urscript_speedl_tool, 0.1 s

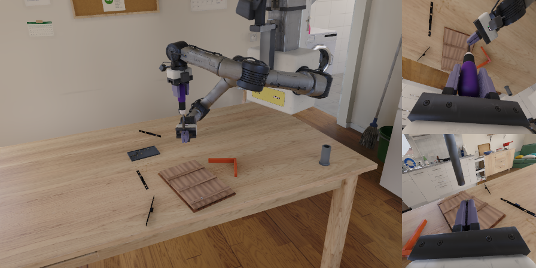R -103 627 1273, -7 -1 -100, -100 0 7, 2. L -103 409 1268, 0 100 -1, 79 1 62, 35. Base. Camera 763, -2 43 90, 100 4 0

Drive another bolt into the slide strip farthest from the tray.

speedl(in_tool([0.000, 0.000, 0.000, 0.00, 0.00, 0.00]), a=5) # right
rq_move(255) # right
speedl(in_tool([0.010, 0.001, 0.025, 0.00, 0.00, 0.00]), a=5) # left
rq_move(251) # left
set_base([0.000, 0.000, 0.00])
